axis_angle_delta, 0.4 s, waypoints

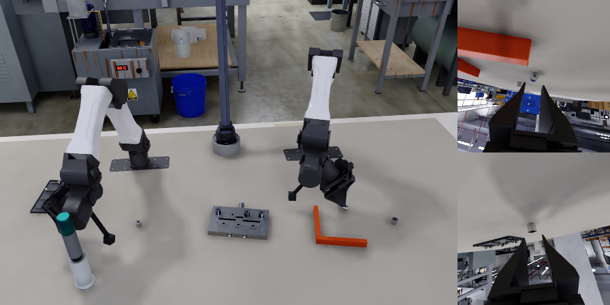R 381 -465 38, -25 -71 -66, 94 -34 1, 31. L 343 309 34, 18 72 -67, -97 25 1, 31. Camera 1211 -80 847, -81 6 -58, 8 100 -1

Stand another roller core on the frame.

right position: 0.0 0.0 0.0
left position: 0.0 0.0 -1.7; rotation: 0.52 0.52 0.68 0.2
